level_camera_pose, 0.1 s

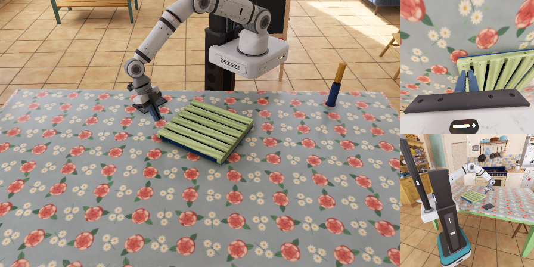R -181 823 1096, 34 92 -20, 54 -2 84, 6. Base. Camera 1672, 0 64 77, 100 0 0
R455706524534592480554498584006 B500500500

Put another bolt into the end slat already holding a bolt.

R456708522537590477554500584000
